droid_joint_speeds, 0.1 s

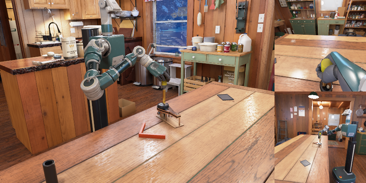R joints 42 49 -38 132 36 -85 97, 518 -102 228, 27 53 -81, 88 -47 -2, 0, tips 12 40 123, 22 47 124, 7 48 122, -10 44 56, -22 42 51. Torso joints 656. Base. Camera 966 -1267 558, -46 83 -30, 88 47 -4

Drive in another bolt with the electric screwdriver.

[0.00, 0.00, 0.00, 0.00, 0.00, 0.00, 0.00, 1.00, 0.000, 0.000, 0.000, 0.000, 0.000, 0.000, 0.000, 0.000, 0.000, 0.000, 0.000, 0.000, 0.000, 0.000, 0.000, 0.000, 0.000, 0.000, 0.00]
